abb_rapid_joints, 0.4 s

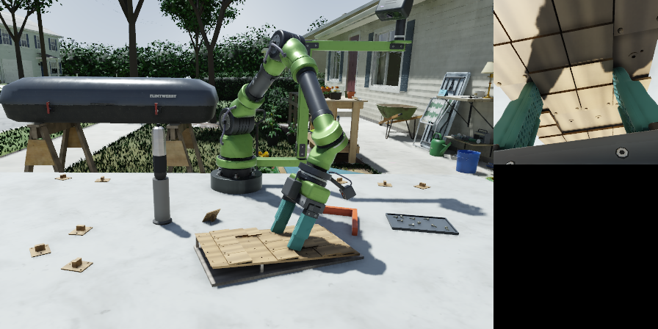R joints -35 43 -16 92 -33 58 91, 459 106 37, 13 -38 -91, 95 32 0, 71. Camera 1157 4 359, -97 2 -24, 2 100 1
MoveAbsJ [-35.2,42.6,-15.9,92.1,-33.0,57.9,90.9], vmax, fine, tool0;
g_MoveTo 71.1;

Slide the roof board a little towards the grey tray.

MoveAbsJ [-36.0,42.1,-16.0,92.8,-33.1,58.0,91.6], vmax, fine, tool0;
g_MoveTo 82.1;
